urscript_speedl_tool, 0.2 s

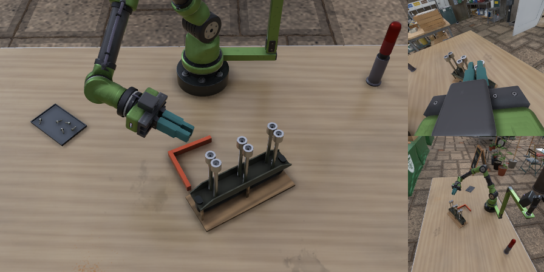R -52 696 578, 88 23 -41, -43 1 -90, 8. Camera 956, -1 78 63, 100 2 0

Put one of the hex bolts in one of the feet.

speedl(in_tool([0.022, 0.031, 0.181, 0.25, 0.22, -0.06]), a=5)
rq_move(255)
